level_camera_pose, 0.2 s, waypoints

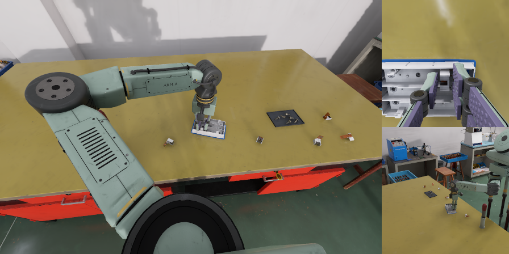R 50 502 422, -1 100 1, -97 -1 24, 19. Base. Camera 553, 0 77 63, 100 0 0
R512626355499600501403499524019 B500500500

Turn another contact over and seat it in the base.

R512625355
